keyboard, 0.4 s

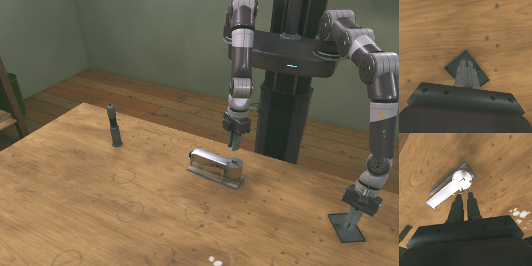R 114 679 917, -5 100 -2, 53 1 -85, 14. L 466 816 670, -23 95 -22, -70 0 71, 3. Base. Camera 861, -1 56 83, 100 1 0

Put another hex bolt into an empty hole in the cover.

R> d13 r10 s2 i1 q3 l3 L> a36 r24 w28 i1 q20 j6 z2
